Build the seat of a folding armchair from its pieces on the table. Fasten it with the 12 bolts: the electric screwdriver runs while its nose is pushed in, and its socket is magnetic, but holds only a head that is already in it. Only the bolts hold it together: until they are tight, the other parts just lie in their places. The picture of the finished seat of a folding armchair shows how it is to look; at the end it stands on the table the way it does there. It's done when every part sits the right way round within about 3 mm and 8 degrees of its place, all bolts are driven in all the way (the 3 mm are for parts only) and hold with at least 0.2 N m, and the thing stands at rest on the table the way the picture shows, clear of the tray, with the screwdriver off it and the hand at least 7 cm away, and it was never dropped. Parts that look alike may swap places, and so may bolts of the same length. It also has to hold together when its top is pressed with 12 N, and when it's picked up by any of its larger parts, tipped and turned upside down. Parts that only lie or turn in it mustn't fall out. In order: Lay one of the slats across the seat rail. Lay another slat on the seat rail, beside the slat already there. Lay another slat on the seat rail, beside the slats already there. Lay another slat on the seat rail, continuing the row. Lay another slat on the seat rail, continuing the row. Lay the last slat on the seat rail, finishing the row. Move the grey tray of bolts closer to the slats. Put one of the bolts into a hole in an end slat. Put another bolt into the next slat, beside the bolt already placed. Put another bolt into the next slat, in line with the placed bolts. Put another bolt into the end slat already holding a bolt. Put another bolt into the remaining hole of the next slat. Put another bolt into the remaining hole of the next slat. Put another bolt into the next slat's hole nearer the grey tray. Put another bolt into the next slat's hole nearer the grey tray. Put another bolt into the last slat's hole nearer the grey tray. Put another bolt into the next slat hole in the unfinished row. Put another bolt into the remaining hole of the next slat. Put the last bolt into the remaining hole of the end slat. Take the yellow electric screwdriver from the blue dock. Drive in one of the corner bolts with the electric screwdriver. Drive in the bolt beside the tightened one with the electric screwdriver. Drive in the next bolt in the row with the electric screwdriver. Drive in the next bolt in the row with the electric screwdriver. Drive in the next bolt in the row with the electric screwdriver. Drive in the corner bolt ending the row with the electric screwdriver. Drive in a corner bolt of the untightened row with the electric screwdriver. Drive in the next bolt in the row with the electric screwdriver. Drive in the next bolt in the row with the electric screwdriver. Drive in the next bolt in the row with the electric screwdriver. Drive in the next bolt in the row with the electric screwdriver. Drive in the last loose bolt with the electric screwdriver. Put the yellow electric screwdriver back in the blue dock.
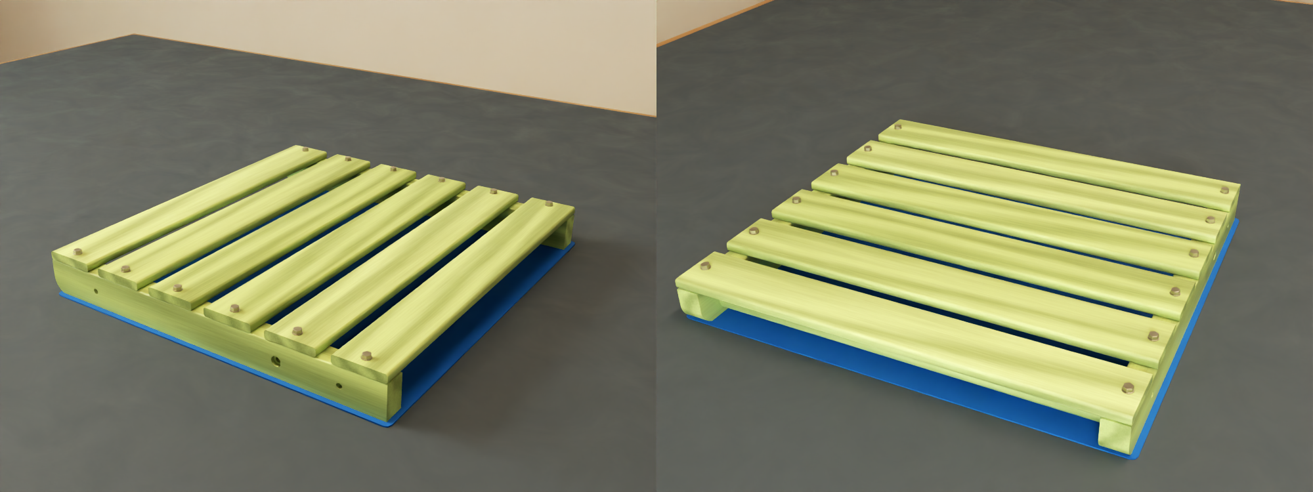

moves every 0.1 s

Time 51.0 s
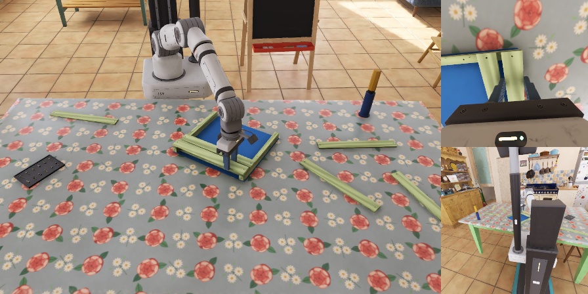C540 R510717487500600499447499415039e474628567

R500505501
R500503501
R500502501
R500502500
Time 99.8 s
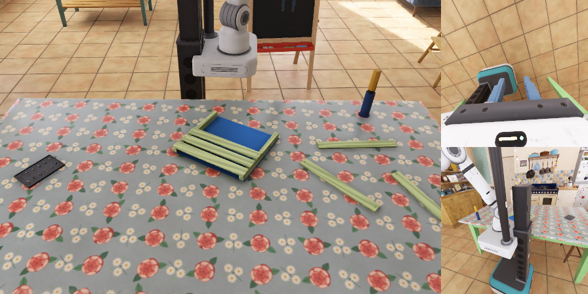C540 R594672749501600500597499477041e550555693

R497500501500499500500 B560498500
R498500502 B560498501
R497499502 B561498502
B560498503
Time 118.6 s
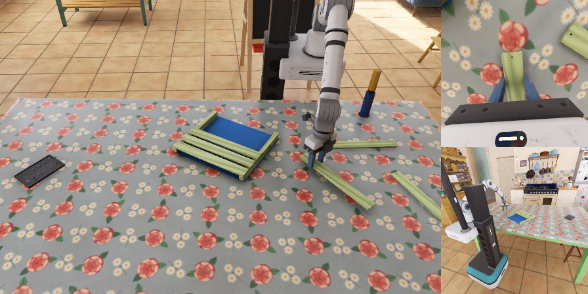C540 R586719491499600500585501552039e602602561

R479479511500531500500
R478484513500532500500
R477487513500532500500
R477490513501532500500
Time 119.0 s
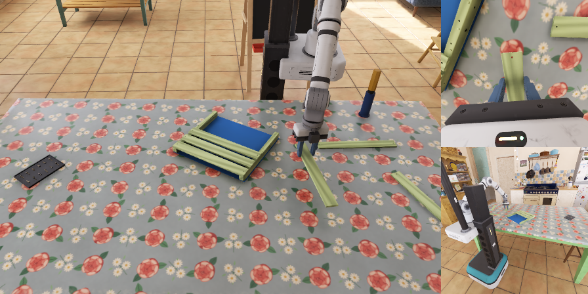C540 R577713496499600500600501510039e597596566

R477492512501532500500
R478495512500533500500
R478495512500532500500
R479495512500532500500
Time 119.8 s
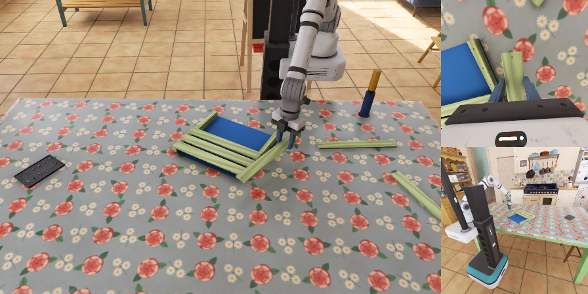C540 R559709505500600501568501427039e588592571

R479497511500532500500
R479498512500532500500
R478499512500532501500
R477499512500532501500
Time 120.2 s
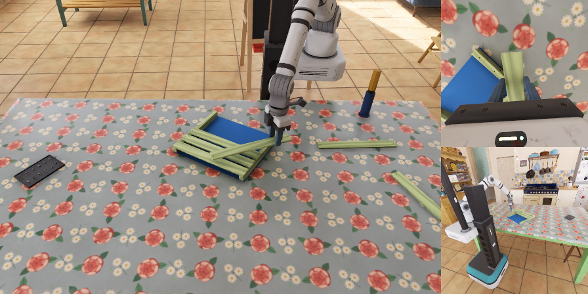C540 R552708509500600501535501406039e583591574

R478500512500532500500
R477501513499532500500
R476502514500532500500
R475503513500531500500
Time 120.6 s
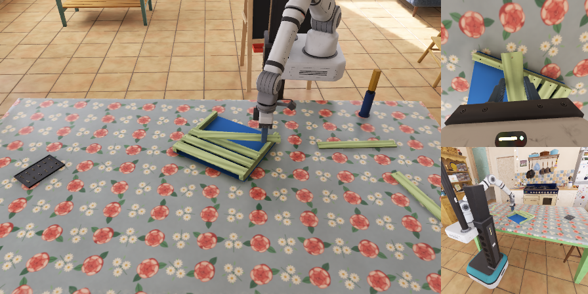C540 R541709515501600500484500401039e578591577

R474505512500530500500
R477507510500526501500
R481508509500521501500
R488509506500514501500
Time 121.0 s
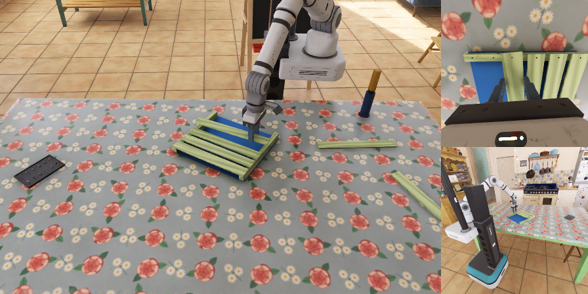C540 R532712519500600500452500412039e572593579

R492509504500508500500
R496507502
R499506501500501500500
R500504500
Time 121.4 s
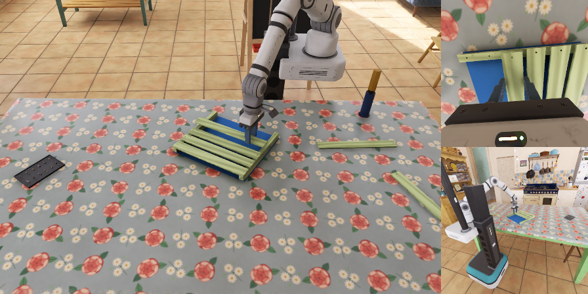C540 R530715520500600500448500415039e570596578

R500503500
R500502500
R500502501
R500502501
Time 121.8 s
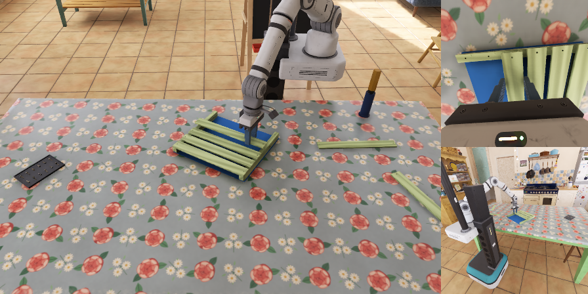C540 R530716520500600499448500415039e570596578

hold
R500500500
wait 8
R501501500
R502503499
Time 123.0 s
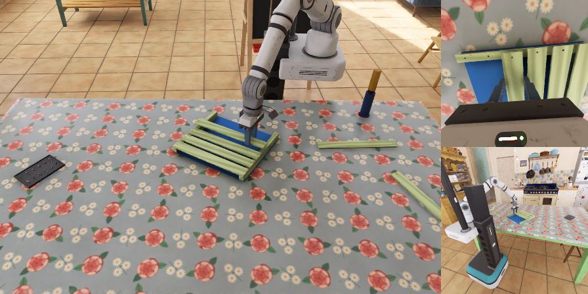C540 R530716520500600499448500415039e570597578

R502505498
R502505498
R501505500
R501504500
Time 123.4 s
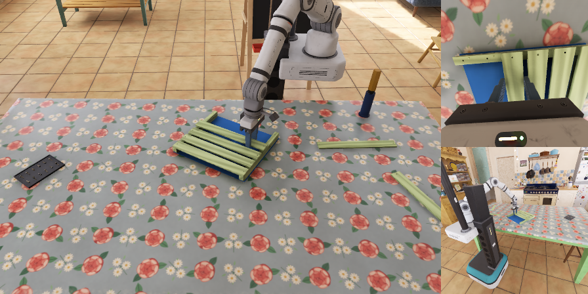C540 R531718519500600500448500415039e570598577

R500503500
R500502500
R500502500
R500502500
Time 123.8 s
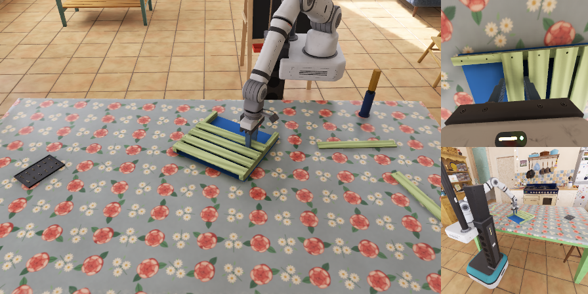C540 R531720519500600500448500415039e570599577

R500503500
hold
R500500500
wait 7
R500502501
R501502501500500500500
R502503501500501500500
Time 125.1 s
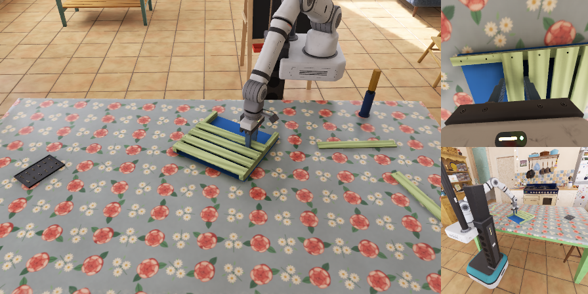C540 R531720519500600499447500415039e570599577

R502502500
R502502499
R501502499500499500500
hold
R500502499500498500500
R500502500
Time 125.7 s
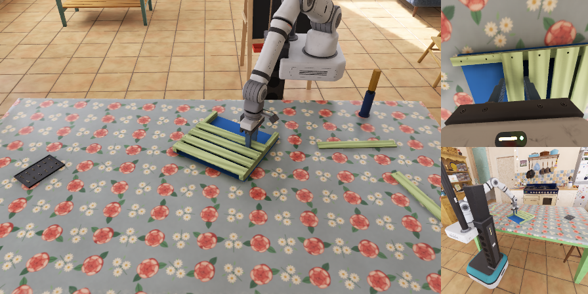C540 R531720519500600500448500415039e570599577

R500502500500499500500
hold
R500502500500500500500
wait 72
R500503500500500500515
hold
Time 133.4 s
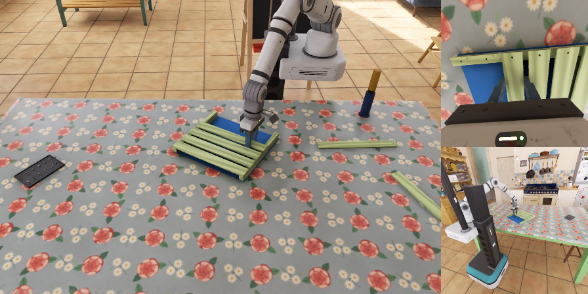C540 R531720519500600500448500415043e570599576

R499502501
R495499501499500500494
R489498502
R484497505
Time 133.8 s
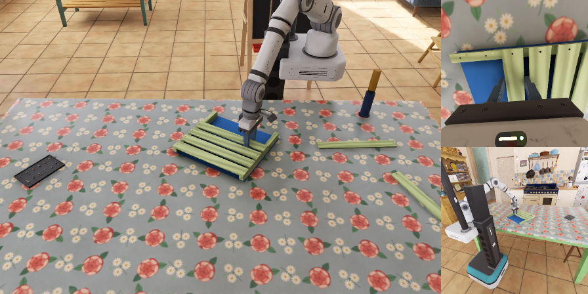C540 R529720521501600500448500415041e569599577

R486495508
R489493507
R492490506500498500500
R498485505500492500500
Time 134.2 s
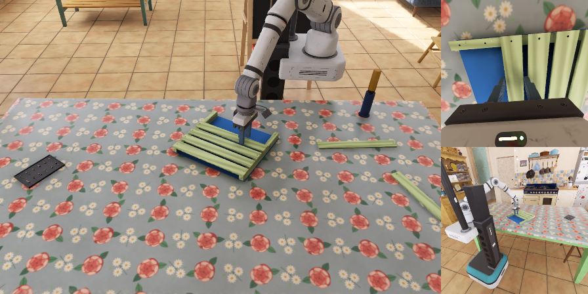C540 R525717523501600500449500414041e567598580

R506481503500485500500
R515479501500477501500
R522482501500471501504
R526484500500468500500
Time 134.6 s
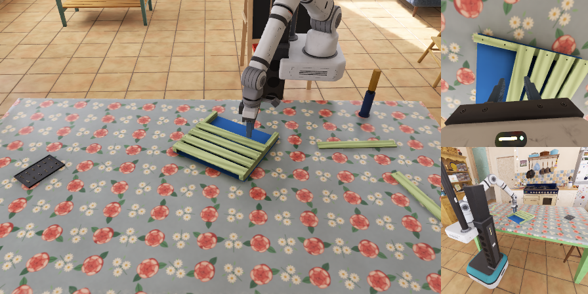C540 R531709524500600499481499402043e571590582

R527487499500468500503
R526490499501468500500
R526492500501468500500
R525492500500468500503
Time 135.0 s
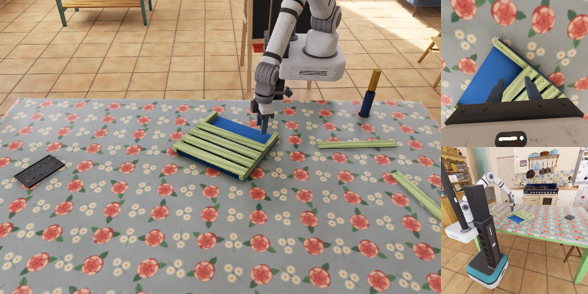C540 R542705524500600500526500403044e577585583

R524492500500468500506
R523493500500467500500
R524494501500467499504
R523494501500468499500
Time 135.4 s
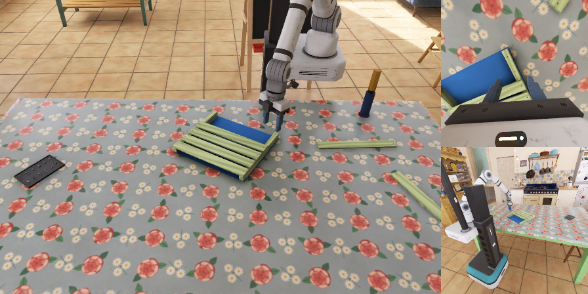C540 R550703524500600500562500421054e583580583

R523494501500468500503
R523495500500468500500
R523495499500468500500
R523496499500468500500
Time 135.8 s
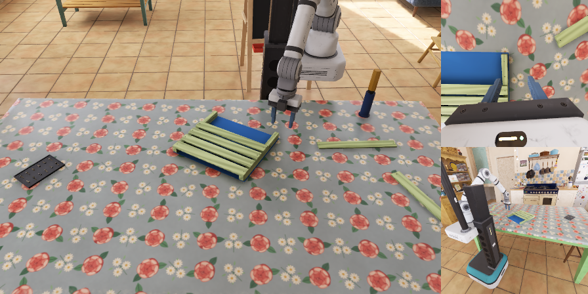C540 R560700525500600500592500462057e588577584

R524495499500468500505
R524495501500468500500
R523495502500468500500
R523496501500468500500
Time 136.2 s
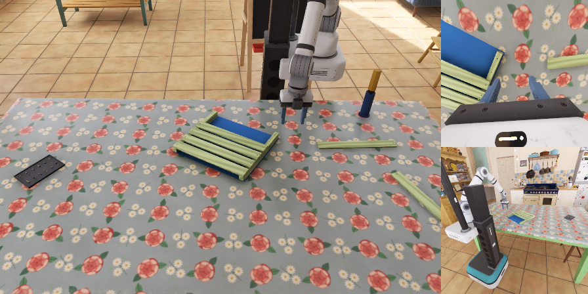C540 R570698525499600500600501506062e594574585

R523496500500468500500
R524497500500467500500
R523496500500467500505
R524495500500468500500
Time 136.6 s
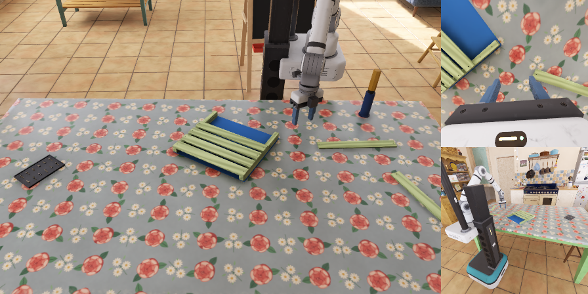C540 R579697525499600500587501550067e599571586

R524495501500468500500
R525495501500468500497
R526496501500468500500
R527496501501468500500
